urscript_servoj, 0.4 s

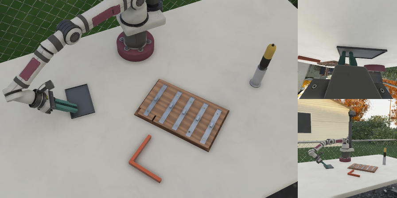R joints 70 82 37 -25 128 -21, 213 -358 21, 11 70 -71, -99 15 0, 11. Camera 942 -367 1071, -51 23 -83, 42 91 0
servoj([1.2297, 1.4345, 0.6388, -0.4413, 2.2259, -0.3613])
rq_move(221)

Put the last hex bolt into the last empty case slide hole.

servoj([1.2263, 1.4281, 0.6572, -0.4288, 2.1966, -0.3470])
